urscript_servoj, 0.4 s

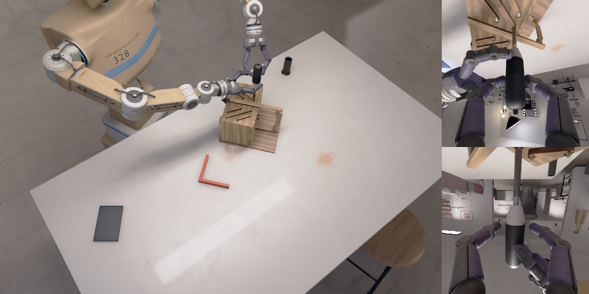R joints 78 -3 -96 57 1 -1 -8, 578 180 1049, 49 85 -19, -86 50 0, 50, tips 0 -34 146, 0 33 146. L joints 107 36 -94 78 -57 14 1, 578 188 1084, 42 -49 -77, 75 67 -1, 28, tips 0 22 145, 0 -23 146. Torso joints 507. Base. Camera 996 -780 2135, -28 47 -84, 85 52 0
servoj([1.3658, -0.0474, -1.6818, 0.9951, 0.0173, -0.0175, -0.1309]) # right
rq_move(153) # right
set_thumb([0.000, -0.034, 0.146]) # right
set_index([0.000, 0.033, 0.146]) # right
servoj([1.8679, 0.6362, -1.6398, 1.3531, -0.9971, 0.2476, 0.0223]) # left
rq_move(198) # left
set_thumb([0.000, 0.022, 0.145]) # left
set_index([0.000, -0.023, 0.146]) # left
set_torso([0.507])
set_base([0.000, 0.000, 0.0000])

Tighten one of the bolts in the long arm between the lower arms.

servoj([1.3578, -0.0518, -1.6841, 0.9822, 0.0227, -0.0097, -0.1358]) # right
servoj([1.8584, 0.6380, -1.6404, 1.3555, -0.9897, 0.2416, 0.0198]) # left
rq_move(229) # left
set_thumb([0.000, -0.005, 0.133]) # left
set_index([0.000, 0.018, 0.124]) # left
